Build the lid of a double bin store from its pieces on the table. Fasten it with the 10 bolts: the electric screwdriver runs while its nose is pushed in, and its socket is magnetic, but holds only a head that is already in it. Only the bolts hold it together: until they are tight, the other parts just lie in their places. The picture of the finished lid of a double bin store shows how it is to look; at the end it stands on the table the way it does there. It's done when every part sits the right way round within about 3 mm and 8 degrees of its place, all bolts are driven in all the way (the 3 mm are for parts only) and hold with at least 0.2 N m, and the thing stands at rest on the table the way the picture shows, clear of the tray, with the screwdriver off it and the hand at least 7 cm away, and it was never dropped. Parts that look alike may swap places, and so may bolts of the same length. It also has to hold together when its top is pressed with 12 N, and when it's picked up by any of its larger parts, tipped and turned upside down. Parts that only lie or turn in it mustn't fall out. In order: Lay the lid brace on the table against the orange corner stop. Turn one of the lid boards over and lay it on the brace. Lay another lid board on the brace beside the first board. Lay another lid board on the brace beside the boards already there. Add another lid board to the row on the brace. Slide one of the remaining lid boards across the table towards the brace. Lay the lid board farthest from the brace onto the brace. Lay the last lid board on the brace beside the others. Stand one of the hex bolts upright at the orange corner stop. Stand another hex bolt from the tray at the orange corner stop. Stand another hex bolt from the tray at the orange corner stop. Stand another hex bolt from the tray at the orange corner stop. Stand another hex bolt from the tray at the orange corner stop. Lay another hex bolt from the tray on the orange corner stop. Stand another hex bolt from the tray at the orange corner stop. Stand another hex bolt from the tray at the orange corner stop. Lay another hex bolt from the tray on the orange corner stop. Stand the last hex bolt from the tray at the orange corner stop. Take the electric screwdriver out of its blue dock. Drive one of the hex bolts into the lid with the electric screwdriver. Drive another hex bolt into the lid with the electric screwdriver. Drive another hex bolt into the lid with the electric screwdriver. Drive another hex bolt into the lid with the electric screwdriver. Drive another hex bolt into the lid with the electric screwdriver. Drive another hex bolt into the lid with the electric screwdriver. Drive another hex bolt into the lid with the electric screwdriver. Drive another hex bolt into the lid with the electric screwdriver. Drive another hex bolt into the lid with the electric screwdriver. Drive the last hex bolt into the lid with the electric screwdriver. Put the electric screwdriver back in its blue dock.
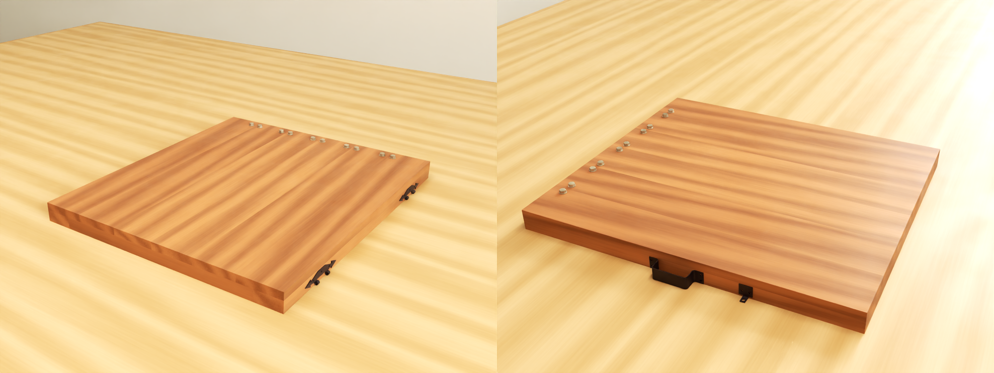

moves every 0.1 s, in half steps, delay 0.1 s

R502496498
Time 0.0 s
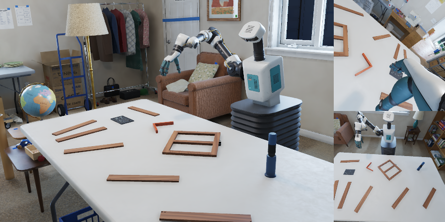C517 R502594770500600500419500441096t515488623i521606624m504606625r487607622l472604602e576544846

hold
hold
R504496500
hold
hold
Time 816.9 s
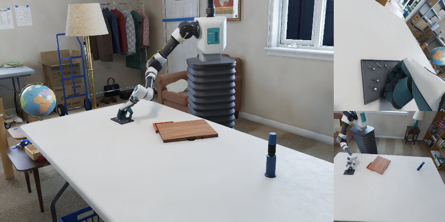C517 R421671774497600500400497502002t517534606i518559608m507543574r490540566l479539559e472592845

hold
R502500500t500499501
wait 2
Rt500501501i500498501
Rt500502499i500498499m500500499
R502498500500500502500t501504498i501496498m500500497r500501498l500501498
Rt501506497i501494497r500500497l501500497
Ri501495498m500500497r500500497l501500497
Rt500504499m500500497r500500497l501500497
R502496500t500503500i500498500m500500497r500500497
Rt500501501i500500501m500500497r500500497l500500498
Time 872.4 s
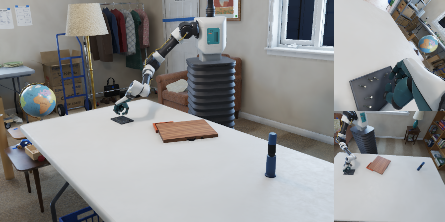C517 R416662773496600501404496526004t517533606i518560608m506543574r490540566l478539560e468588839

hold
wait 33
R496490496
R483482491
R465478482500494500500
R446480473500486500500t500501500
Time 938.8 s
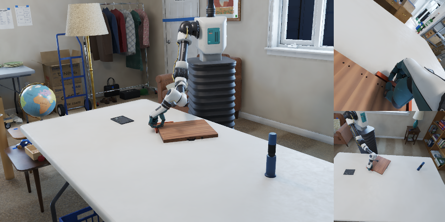C517 R476667716496600500402496481000t518537607i519557608m506544574r490540566l479539559e518604799

R500490502t500499500
R500486502
R502484502
R502480502
R500476502
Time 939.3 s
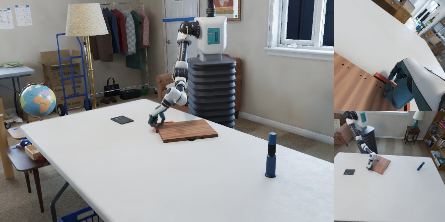C517 R476664716496600500402496481001t518536607i519559608m506544574r490540566l479539559e517604800

R492470507
R485468515500502500500
R470470530500506500500
R455474543500512500500t500497500i499502500
R442478556500518502500
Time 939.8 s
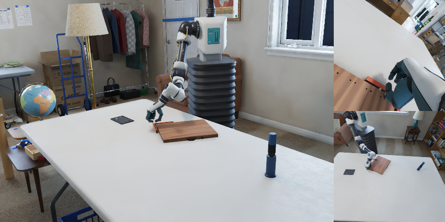C517 R470658721496600500401496485001t518535606i519559608m506544574r490540566l479539559e511605805

R434480562500524502500
R426486567500530502500i500501500
R422490567500532504500
R422492567500532504500
R424492565500532504500
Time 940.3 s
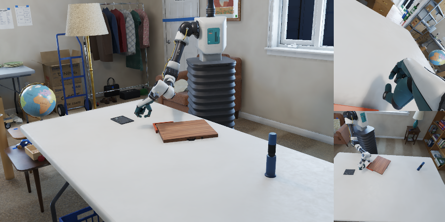C517 R451655737494600500401494510004t518533606i518561608m506544574r490540566l479539559e498604813

R422494567500532504500
R424498569502532504500
R428500565502532502500
R432502561502530502500
R439502552502526502500
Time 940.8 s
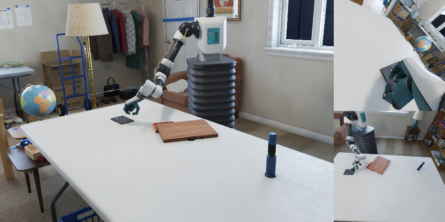C517 R432656753492600503407491536004t518533606i518561608m506544574r490540566l479539559e485599819

R447506550502522504500
R455508543500518502500
R460510539500516502500
R468510532500512502500
R474512526
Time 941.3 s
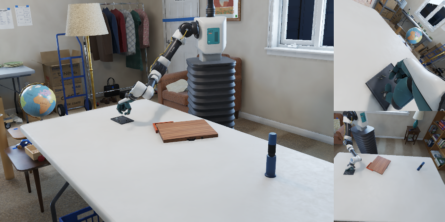C517 R420659763491599505414490550004t518533606i518561608m506544574r490540566l479539559e480596821

R483512515
R493512509500502500500
hold
hold
hold
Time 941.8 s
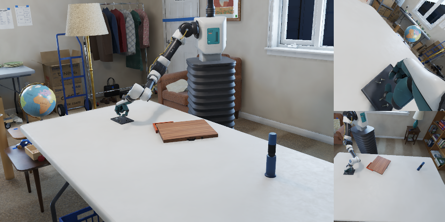C517 R417662765491599505415490552004t518533606i518561608m506544574r490540566l479539559e480595820

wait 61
R502498500t500501500
R500502498500496500500i500499500
R498506494500490500500
R495510492500484500500
R495514490500482500500
R495516492500482502500
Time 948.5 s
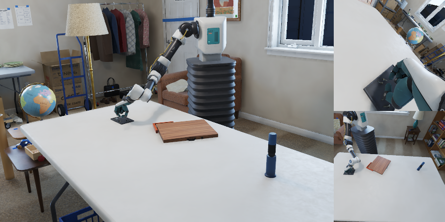C517 R416664764491599505411490545003t518534606i518560608m506544574r490540566l479539559e481596820

R495518492500484502500
R498522494500488500500
R498522494500492500500
R500518498
R502512500
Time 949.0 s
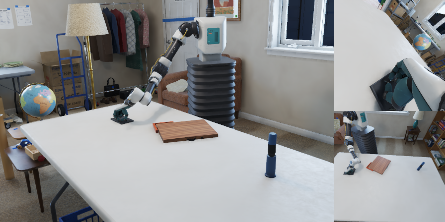C517 R415670762490599504407489535003t518534606i518560608m506544574r490540566l479539559e484597817

hold
hold
R502500504500498500500
hold
R502500502500500500500t500499501
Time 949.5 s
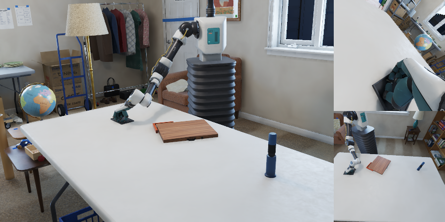C517 R415671762490599504407489534002t518535606i518560608m506544574r490540566l479539559e484597817

hold
hold
Rt500498501
Rt500498502
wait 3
Rt500498502
Ri500499500
R504498504t500501500i500498499
Rt501503499i501496498m500500498r500500498l500500498
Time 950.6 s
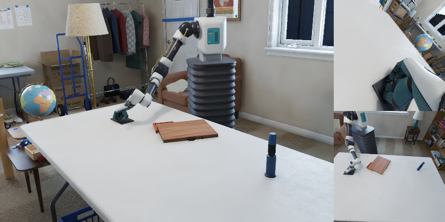C517 R415671762490599504407489535002t518535606i518559608m506544574r490540566l479539559e484597817

Rt501506497i501494497m500500497r500500497
R502496502m500500497l501500497
Rt500503499i500498499m500500497r500500497
Rt500502500i500498500m500500497r500500497l501501498
R502496502m500500497l500500498
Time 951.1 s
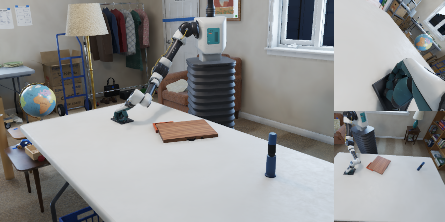C517 R415671762490599504407489535000t518540604i519555605m506544570r490541562l479540556e484597817

R502498502t500503499i500497499m500500497r500500497l500500498
Rt500504498i501496499m500500497l500500498
R502498500t500503499m500500497r500501497l500500498
Ri500498499m500500497l500501498
Rt500502500i500499500m500500497r500501498
